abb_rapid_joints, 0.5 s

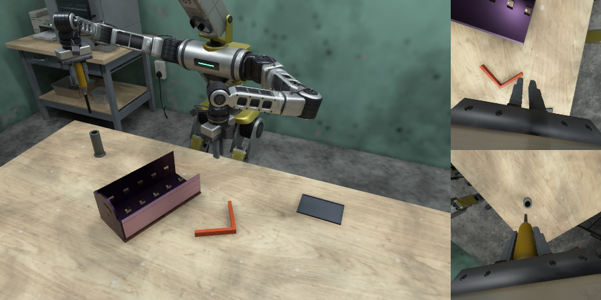R joints 115 60 -89 88 -77 113 -43, 436 -352 329, -1 0 -100, 96 -28 -1, 31. L joints 88 55 -76 106 -88 102 -49, 429 246 200, 0 0 -100, -98 17 0, 13. Torso joints 356. Base. Camera 1174 698 824, -71 -41 -58, -50 87 1
T_ROB_R: MoveAbsJ [115.4,59.8,-89.5,87.7,-76.9,113.1,-42.9], vmax, fine, tool0;
T_ROB_R: g_MoveTo 30.7;
T_ROB_L: MoveAbsJ [87.6,54.8,-75.9,106.1,-87.9,102.1,-48.7], vmax, fine, tool0;
T_ROB_L: g_MoveTo 13.0;
Set_torso [356.3];
Set_base [0.0,0.0,0.0];

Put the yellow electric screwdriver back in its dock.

T_ROB_R: MoveAbsJ [114.8,51.2,-90.8,82.6,-76.2,110.5,-45.4], vmax, fine, tool0;
T_ROB_R: g_MoveTo 0.0;
T_ROB_L: MoveAbsJ [86.7,63.8,-74.8,111.4,-86.9,102.1,-46.7], vmax, fine, tool0;
Set_base [0.0,0.0,-3.0];
